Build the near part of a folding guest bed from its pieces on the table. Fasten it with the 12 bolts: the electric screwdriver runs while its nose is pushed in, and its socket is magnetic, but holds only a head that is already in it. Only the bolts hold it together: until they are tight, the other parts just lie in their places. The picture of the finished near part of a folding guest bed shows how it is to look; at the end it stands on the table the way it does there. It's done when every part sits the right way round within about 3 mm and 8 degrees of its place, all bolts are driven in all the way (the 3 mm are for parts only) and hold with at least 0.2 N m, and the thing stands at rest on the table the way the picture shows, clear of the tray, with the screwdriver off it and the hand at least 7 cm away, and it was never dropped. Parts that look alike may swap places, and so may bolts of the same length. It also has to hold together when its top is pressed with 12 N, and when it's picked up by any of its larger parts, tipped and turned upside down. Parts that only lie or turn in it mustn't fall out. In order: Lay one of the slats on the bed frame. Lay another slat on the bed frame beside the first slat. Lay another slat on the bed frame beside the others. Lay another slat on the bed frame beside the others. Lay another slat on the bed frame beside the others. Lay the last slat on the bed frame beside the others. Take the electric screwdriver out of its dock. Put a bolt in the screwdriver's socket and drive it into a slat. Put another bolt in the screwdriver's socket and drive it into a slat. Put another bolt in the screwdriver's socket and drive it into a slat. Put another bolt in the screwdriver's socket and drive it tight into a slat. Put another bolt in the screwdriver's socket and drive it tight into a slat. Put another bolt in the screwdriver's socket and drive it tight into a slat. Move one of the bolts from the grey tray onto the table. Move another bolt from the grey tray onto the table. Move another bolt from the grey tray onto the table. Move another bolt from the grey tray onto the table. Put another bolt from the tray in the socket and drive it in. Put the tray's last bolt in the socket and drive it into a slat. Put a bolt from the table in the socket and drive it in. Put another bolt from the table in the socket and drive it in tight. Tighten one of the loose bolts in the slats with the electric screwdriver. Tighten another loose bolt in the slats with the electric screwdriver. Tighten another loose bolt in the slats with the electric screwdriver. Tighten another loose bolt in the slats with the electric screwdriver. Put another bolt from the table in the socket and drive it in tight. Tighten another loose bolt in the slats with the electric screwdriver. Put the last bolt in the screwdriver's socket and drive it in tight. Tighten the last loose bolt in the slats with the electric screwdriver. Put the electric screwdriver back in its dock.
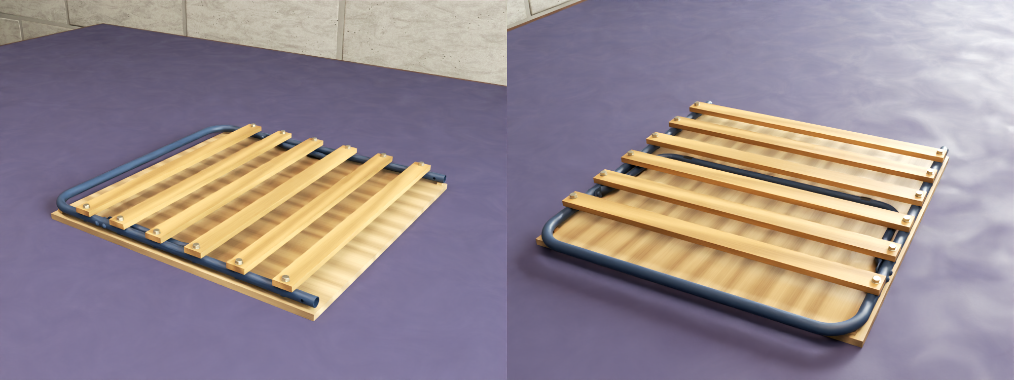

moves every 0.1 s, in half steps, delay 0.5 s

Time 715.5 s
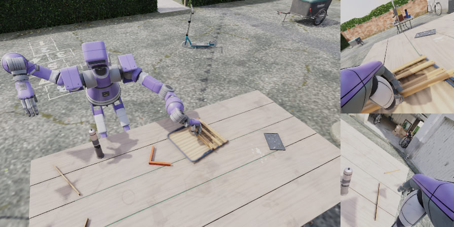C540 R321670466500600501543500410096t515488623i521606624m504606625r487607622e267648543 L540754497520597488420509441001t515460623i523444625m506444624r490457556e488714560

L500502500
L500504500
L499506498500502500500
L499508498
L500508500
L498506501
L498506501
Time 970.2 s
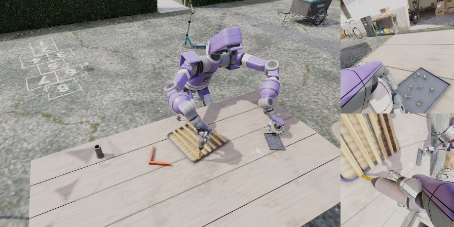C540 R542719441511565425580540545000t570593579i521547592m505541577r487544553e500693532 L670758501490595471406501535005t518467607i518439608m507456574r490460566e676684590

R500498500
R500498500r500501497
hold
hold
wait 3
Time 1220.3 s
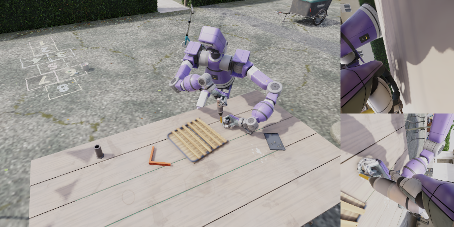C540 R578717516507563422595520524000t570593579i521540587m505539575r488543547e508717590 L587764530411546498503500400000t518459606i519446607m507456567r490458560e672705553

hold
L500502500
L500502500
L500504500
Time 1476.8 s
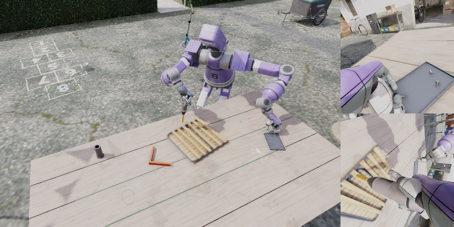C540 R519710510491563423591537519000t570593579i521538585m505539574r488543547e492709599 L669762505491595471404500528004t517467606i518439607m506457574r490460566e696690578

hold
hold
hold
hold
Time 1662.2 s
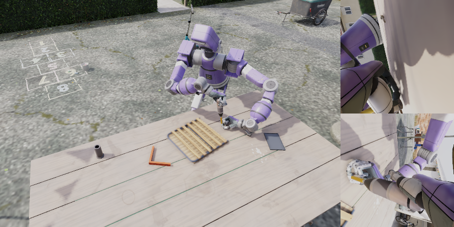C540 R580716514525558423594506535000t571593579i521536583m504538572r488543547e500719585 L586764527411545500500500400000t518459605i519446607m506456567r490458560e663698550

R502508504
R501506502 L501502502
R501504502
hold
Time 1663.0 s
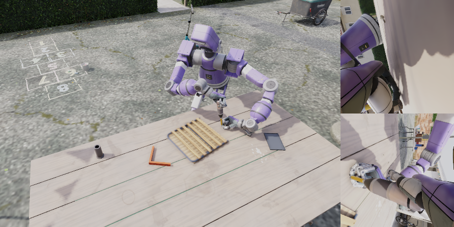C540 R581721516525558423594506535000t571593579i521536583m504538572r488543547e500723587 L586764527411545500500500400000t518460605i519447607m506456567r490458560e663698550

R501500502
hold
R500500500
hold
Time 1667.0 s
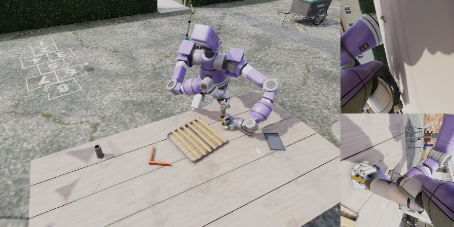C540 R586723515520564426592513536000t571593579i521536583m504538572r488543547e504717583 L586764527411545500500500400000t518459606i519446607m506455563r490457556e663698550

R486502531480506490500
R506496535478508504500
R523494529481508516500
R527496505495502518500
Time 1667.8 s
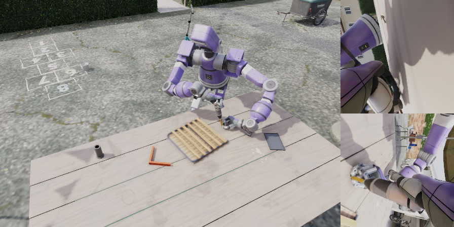C540 R579723518527553420594502533000t571593579i521536583m504538572r488543547e495726592 L586764527411545500500500400000t518459606i519446607m506455563r490457556e663698550

hold
hold
R500502500
R500500500
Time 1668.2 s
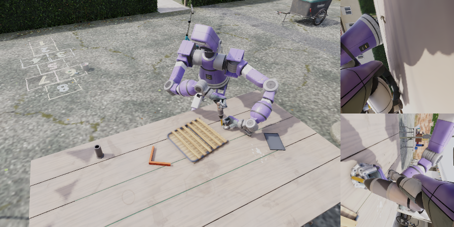C540 R582723516525559423594506534000t571593579i521536583m504538572r488543547e499722587 L586764527411545500500500400000t518459606i519446607m506455563r490457556e663698550

R497496499
R498494501
R498492501
R496486502
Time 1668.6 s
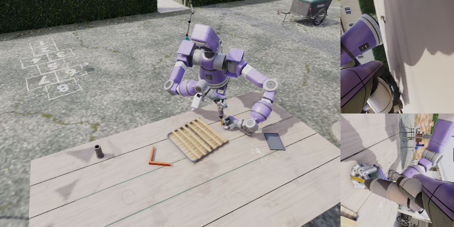C540 R582723516525559423594506534000t571593579i521536583m504538572r488543547e499722587 L586764527411545500500500400000t518459606i519446607m506455563r490457556e663698550

R496480500
R495476498
R496476495
R498478490 L500504500t500497498
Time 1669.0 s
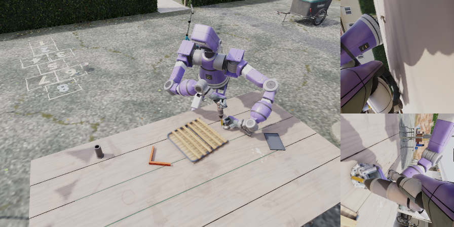C540 R581722516524559423594506534000t571593579i521536583m504538572r488543547e498721587 L586764527411545500500500400000t518459606i519446607m506455563r490457556e663698550

R499482489 Lt500496498
R501488493
hold
hold
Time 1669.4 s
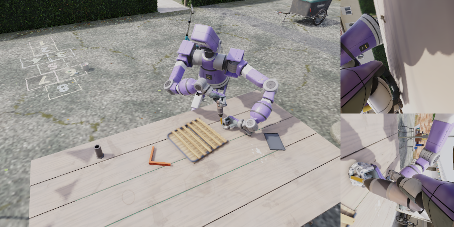C540 R580718516524558423594506534000t571593579i521536583m504538572r488543547e498719586 L586764527411545500500500400000t518458605i519447607m506455563r490457556e663698550

hold
hold
hold
hold
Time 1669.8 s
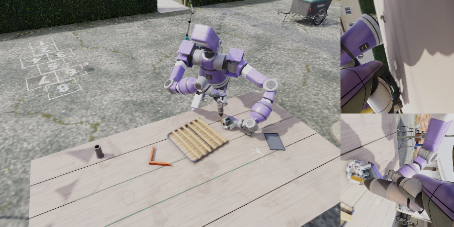C540 R580716514524558423594506534000t571593579i521536583m504538572r488543547e499717585 L586764527411545500500500400000t518458605i519447607m506455563r490457556e663698550

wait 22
R498498501 L502502499
R490492502 L511494499t500498499i500503499m500501502r500501502
R478482504502500499500 L520484499t500502500i500499500m500502507r500503506
R469472506 L529470500500498500500t500507501i499494500m500500508r500502506
R462466509502502499500e469480506 L531458501501496497500t500504501i500497501m500500507r500501506
R459458513501506502500 L526446499502492495500t500507501i499494501m500500505r500501505
R454452520503512505500 L518436491502484490500t500503500i500498500
R446456526503520512500 L507432481503472483500t500504500i499497500
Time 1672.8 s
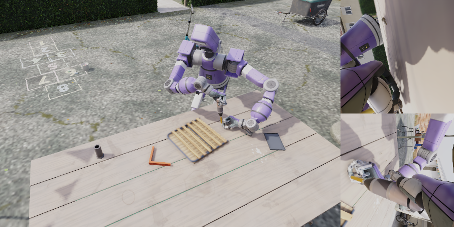C540 R578714514525558423594506534000t571593579i521536583m504538572r488543547e497717585 L588763527411546500500500400000t518458605i519447607m506456566r490458558e665698551

R437468530505526515500 L495434476504462476500
R430488534507530519500 L489442472509454472500
R428506534507532519500 L485454469512448470500
R434524534508530516500 L485466467515448471500
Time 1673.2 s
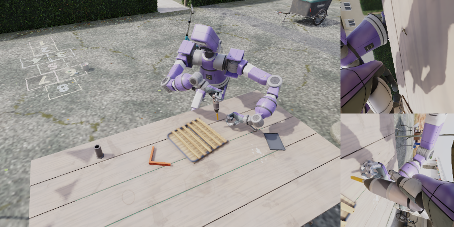C540 R570706517521559422595507530000t571593579i521536583m504538572r488543547e491712587 L593752526413549494507501400002t518465606i518441608m506456573r490460566e672693557

R443536529507528514500 L484472466516448473500
R458542520506520513500 L483478464519446475500
R473542513504514509500 L483482464522446476500
R486524509 L484486461525446477500e479480475
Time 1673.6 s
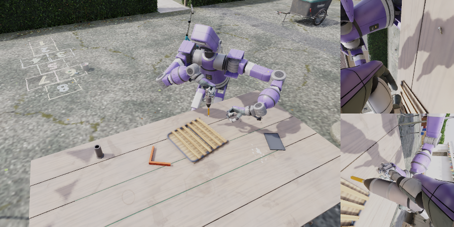C540 R554704524497562422598518510000t571593579i521536583m504538572r488543547e481707591 L592741519431566472539501408004t518467606i518439608m506456574r490460566e677689564

R495508504 L484490461528446480500
L484492461530446484500
L487494459531446485500
L487492458532446487500e464480466
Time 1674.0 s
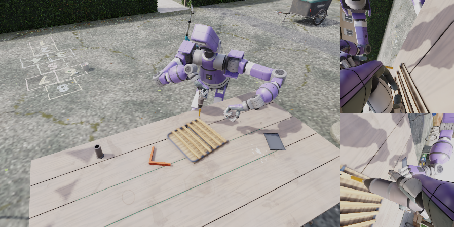C540 R544712529479563425596526496000t571593579i521536583m504538572r488543547e476709596 L590737511459582460571501429004t518467606i518439608m506456574r490460566e676687562

R501496502502500499500e502504495 L487496458531448492500
R501498502 L487500458533446495500e463482469
Re501506493 L490506456534446497500
L489500454531446501500e464478475
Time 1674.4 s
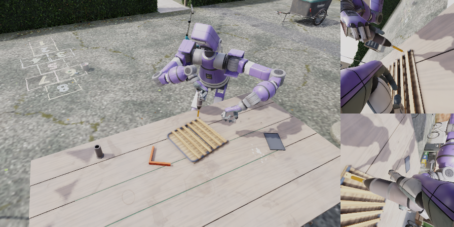C540 R544713529478563426596527495000t571593579i521536583m504538572r488543547e476709597 L587735503485593468593502462004t518467606i518439608m506456574r490460566e670683555

Re499506494 L492514460532448502500
L490506456530448508500e471490481
L495524461531448510500
L494520459526450512500
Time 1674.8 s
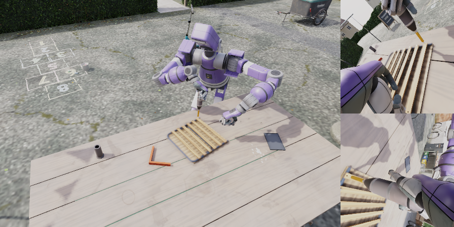C540 R544713529479563425596527495000t571593579i521536583m504538572r488543547e476708597 L585735494498599488600502501004t518467606i518439608m506456574r490460566e662680548

L497540466526454512500
R500498500 L498540472519462513500
L498540481513472509500
L499524489507484506500
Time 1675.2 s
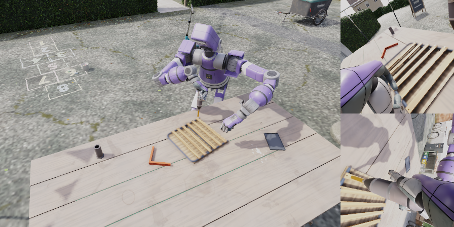C540 R544713529479563426596527495000t571593579i521536583m504538572r488543547e476709597 L583737486494599511592501539004t518467606i518439608m506456574r490460566e655679544

hold
L500500500
hold
hold
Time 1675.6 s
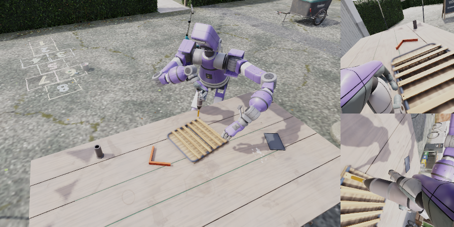C540 R544713529479564426596527495000t571593579i521536583m504538572r488543547e476709597 L582745480481595523578500563004t518467606i518439608m506456574r490460566e652683542

hold
hold
hold
hold
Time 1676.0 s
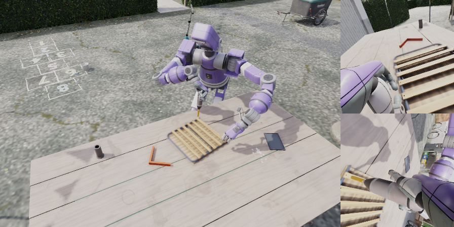C540 R544713529479564426596527495000t571593579i521536583m504538572r488543547e476709597 L582747480479595524576500565004t518467606i518439608m506456574r490460566e652684542

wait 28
R499500503
R498504505
R494508507
R494508507
R496506506
R500502504
hold
hold
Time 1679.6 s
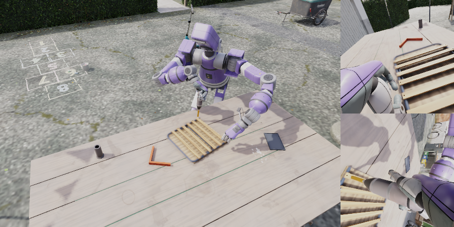C540 R543714530479564426596527495000t571593579i521536583m504538572r488543547e475710598 L582746480479595524576500565004t518467606i518439608m506456574r490460566e652684542

hold
hold
hold
hold
hold
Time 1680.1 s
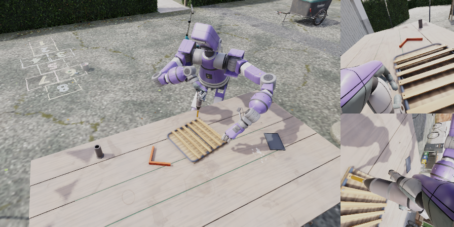C540 R543715531479564426596527495000t571593579i521536583m504538572r488543547e475710599 L582746480480595524576500565004t518467606i518439608m506456574r490460566e652684542

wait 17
R501500502
R501502502
R501502502
R500502500
hold
R500502500
hold
hold
R499500503
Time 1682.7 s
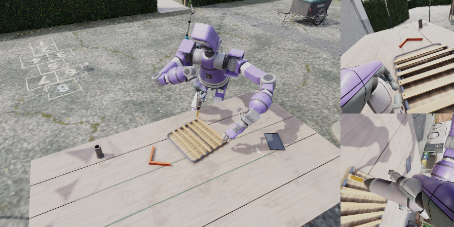C540 R543716531479564426596527495000t571593579i521536583m504538572r488543547e475711599 L582746480480595524576500565004t518467606i518439608m506456574r490460566e652684542

hold
R500500500
R500500500
hold
R501500502
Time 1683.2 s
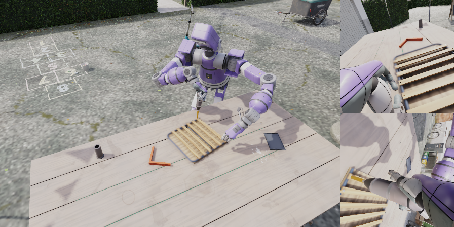C540 R543717531479564426596527495000t571593579i521536583m504538572r488543547e475711600 L582746480480595524576500565004t518467606i518439608m506456574r490460566e652684542

R501502502
R503502501
hold
R501500502
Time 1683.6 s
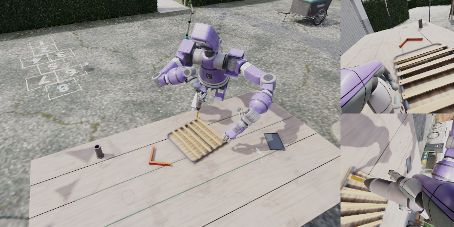C540 R543717531479564426596527495000t571593579i521536583m504538572r488543547e475711600 L582747480480595524576500565004t518467606i518439608m506456574r490460566e652684542

R501502502
hold
R501500502
R501502502
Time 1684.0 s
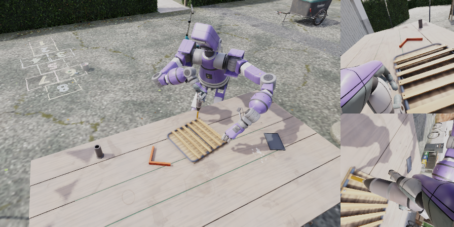C540 R543718531479564426596527495000t571593579i521536583m504538572r488543547e475712600 L582747480480595524576500565004t518467606i518439608m506456574r490460566e652684542

hold
R500498500
R500498500
hold
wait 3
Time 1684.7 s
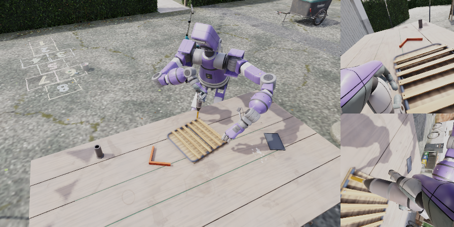C540 R543718531479564426596527495000t571593579i521536583m504538572r488543547e475712600 L582746480479595524576500565004t518467606i518439608m506456574r490460566e652684542

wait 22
R503500501
R504500500
R504502500
R501502502
R497500504
R496500500i500498493
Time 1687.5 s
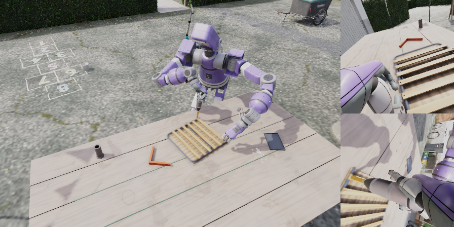C540 R543718531479564426596527495000t571593579i521536583m504538572r488543547e475712600 L582746480480595524576500565004t518467606i518439608m506456574r490460566e652684542

hold
R498500496
R503498496
R505498497
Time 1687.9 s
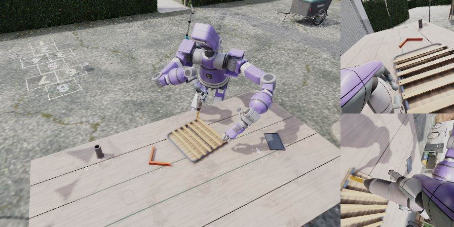C540 R543718531479564426596527495000t571593579i521536583m504538572r488543547e475712600 L582746480479595524576500565004t518467606i518439608m506456574r490460566e652684542

R505498502
R501498506
R496500506
R493500503
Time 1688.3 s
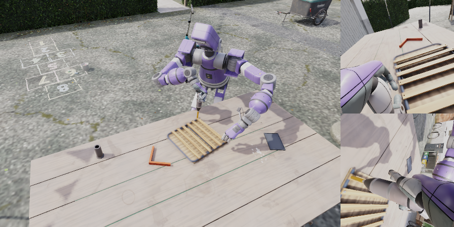C540 R543718531479564426596526495000t571593579i521536582m504538572r488543547e475712600 L582746480480595524576500565004t518467606i518439608m506456574r490460566e652684542

R495500498
R499500494
R504498494
R508498498
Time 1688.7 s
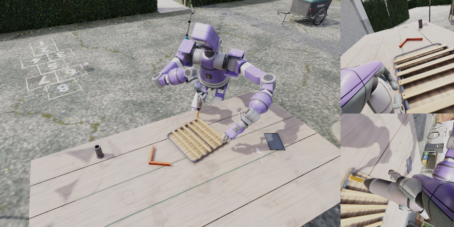C540 R543718531479564426596527495000t571593579i521535582m504538572r488543547e475712600 L582746480479595524576500565004t518467606i518439608m506456574r490460566e652684542

R508498503
R501500506
R496500506
R492500502
